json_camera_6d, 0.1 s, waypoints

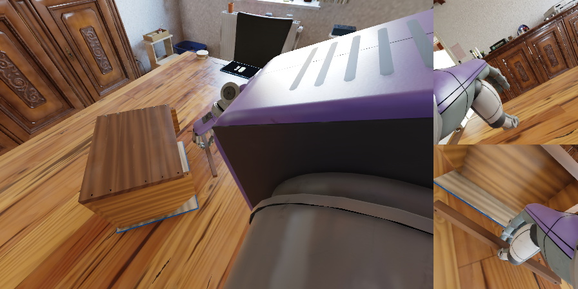R -42 -1 660, 0 65 76, -96 20 -18, 10, tips 15 33 124, 23 58 125, 7 58 125, -10 43 55. L -570 274 92, -38 27 89, 74 67 11, 56, tips 15 -11 124, 24 -82 125, 7 -82 125, -10 -40 67. Base. Head -59 49. Camera 551, 0 -65 -76
{"right": {"position": [-0.042, -0.001, 0.660], "rotation": [0.270, 0.733, -0.624, -0.963, 0.203, -0.178], "gripper": 0.010, "thumb": [0.015, 0.033, 0.124], "index": [0.023, 0.058, 0.125], "middle": [0.007, 0.058, 0.125], "ring": [-0.010, 0.043, 0.055]}, "left": {"position": [-0.570, 0.274, 0.092], "rotation": [0.561, -0.693, 0.452, 0.737, 0.667, 0.109], "gripper": 0.056, "thumb": [0.015, -0.011, 0.124], "index": [0.024, -0.082, 0.125], "middle": [0.007, -0.082, 0.125], "ring": [-0.010, -0.040, 0.067]}, "base": [0.000, 0.000, 0.000], "head": [-1.034, 0.858]}

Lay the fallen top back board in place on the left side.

{"right": {"position": [-0.041, -0.012, 0.646], "rotation": [0.275, 0.731, -0.624, -0.961, 0.204, -0.185], "gripper": 0.000, "thumb": [0.015, 0.050, 0.118], "index": [0.022, 0.051, 0.122], "middle": [0.006, 0.049, 0.121], "ring": [-0.010, 0.044, 0.055]}, "left": {"position": [-0.570, 0.274, 0.092], "rotation": [0.561, -0.693, 0.452, 0.737, 0.667, 0.108], "gripper": 0.056, "thumb": [0.015, -0.010, 0.124], "index": [0.024, -0.082, 0.126], "middle": [0.007, -0.083, 0.126], "ring": [-0.010, -0.040, 0.066]}, "base": [0.000, 0.000, 0.000], "head": [-1.023, 0.858]}
